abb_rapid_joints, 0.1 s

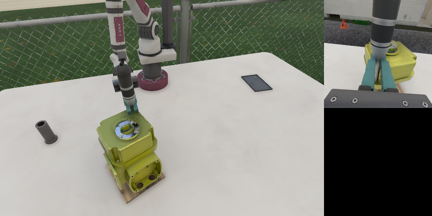R joints 35 31 140 115 82 -16, 445 -133 206, 97 7 -23, 6 -100 -2, 10. Camera 866 -125 561, -74 15 -65, 22 97 -4
MoveAbsJ [35.2,30.7,139.7,114.9,81.9,-16.0], vmax, fine, tool0;
g_MoveTo 9.5;

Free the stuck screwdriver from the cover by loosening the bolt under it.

MoveAbsJ [34.2,29.8,139.3,116.8,77.5,-14.2], vmax, fine, tool0;
g_MoveTo 0.3;
